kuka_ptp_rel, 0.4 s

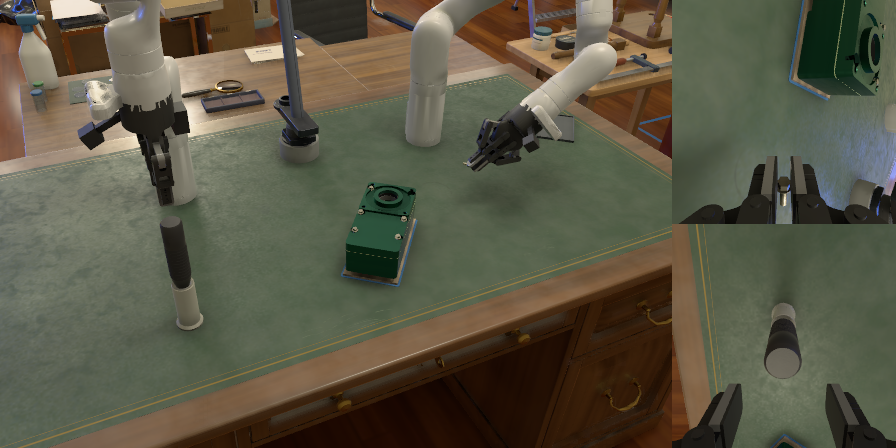R joints -15 16 -7 89 2 75 97, 475 -401 301, 0 0 -100, -100 0 0, 54. L joints -50 45 -28 118 -27 53 65, 362 286 111, -10 -76 -65, -27 -60 75, 8. Camera 1319 -482 829, -73 32 -60, 40 91 0

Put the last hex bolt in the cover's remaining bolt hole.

L: PTP_REL {A1 -1.01, A2 7.99, A3 -13.20, A4 -0.60, A5 1.10, A6 -4.25, A7 21.25}
L: GRIP(6.7)
